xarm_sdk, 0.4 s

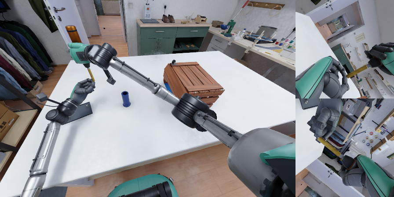R 682 136 1039, 99 1 -14, -3 99 -15, 0, tips 34 64 102, 20 39 66, 5 38 66, -9 34 62, -22 32 59. L 619 133 915, 26 -94 23, -97 -26 4, 0, tips 17 -40 106, 19 -51 108, 7 -45 63, -10 -43 56, -22 -42 51. Base. Head -14 37. Camera 162 -20 1244, 65 -19 -74, -23 -97 4
right.set_servo_cartesian([682.2, 136.4, 1039.2, -132.9, 78.5, -131.6])
right.set_gripper_position(0)
right.move_thumb(34.5, 64.5, 102.2)
right.move_index(20.1, 38.9, 66.3)
right.move_middle(5.4, 37.5, 66.4)
right.move_ring(-9.0, 34.0, 62.0)
right.move_little(-21.9, 32.2, 59.1)
left.set_servo_cartesian([619.3, 132.6, 915.4, 8.8, -76.7, 96.3])
left.set_gripper_position(0)
left.move_thumb(17.4, -39.6, 106.5)
left.move_index(19.1, -51.4, 108.1)
left.move_middle(6.8, -44.9, 62.6)
left.move_ring(-10.0, -43.4, 55.9)
left.move_little(-22.0, -42.1, 50.6)
base.move(0.0, 0.0, 0.0)
head.move(-13.7, 37.3)

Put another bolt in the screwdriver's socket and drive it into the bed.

right.set_servo_cartesian([682.4, 135.9, 1036.2, -130.4, 78.9, -129.4])
right.move_thumb(34.1, 64.9, 102.2)
right.move_index(20.9, 46.6, 56.6)
right.move_middle(5.4, 47.5, 58.4)
right.move_ring(-11.0, 43.9, 54.0)
right.move_little(-21.8, 40.5, 47.4)
left.set_servo_cartesian([619.2, 132.0, 917.2, 8.8, -76.8, 96.4])
left.move_thumb(21.0, -57.3, 93.5)
left.move_index(22.8, -34.4, 95.1)
left.move_middle(6.7, -45.0, 62.5)
left.move_ring(-10.4, -42.9, 56.4)
left.move_little(-21.7, -42.2, 50.5)
base.move(0.0, 0.1, 0.0)
